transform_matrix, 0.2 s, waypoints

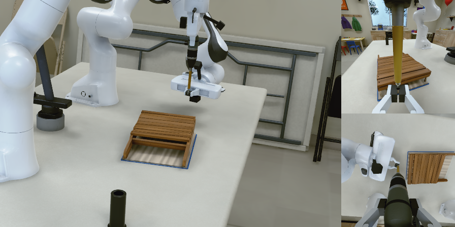R 458 214 338, 0 0 -100, 11 -99 0, 37. L 460 223 135, -21 -98 -7, -98 21 1, 2. Camera 830 -1692 751, -21 92 -34, 97 25 8
right matrix: 0.994 0.114 0.000 0.458 0.114 -0.994 0.002 0.214 0.000 -0.002 -1.000 0.338; gripper: 0.037
left matrix: -0.008 -0.979 -0.205 0.460 -0.071 0.205 -0.976 0.223 0.997 0.006 -0.071 0.135; gripper: 0.002

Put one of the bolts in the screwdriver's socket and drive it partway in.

right matrix: 0.994 0.113 0.003 0.458 0.113 -0.994 0.003 0.214 0.003 -0.002 -1.000 0.340; gripper: 0.001
left matrix: -0.009 -0.979 -0.205 0.460 -0.070 0.206 -0.976 0.223 0.998 0.005 -0.070 0.139; gripper: 0.005
